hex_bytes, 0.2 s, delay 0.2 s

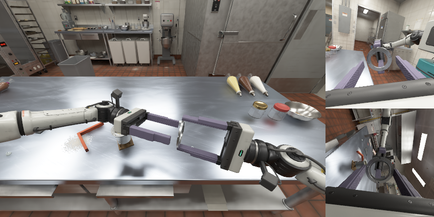R 64 291 255, -94 0 35, 11 -94 32, 90. L 27 290 267, 94 1 -34, -32 -34 -88, 103. Base. Head 0 37. Camera 502, 0 61 79, 100 0 0

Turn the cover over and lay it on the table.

8008008008008008005138027FB806800800800316800800800800800
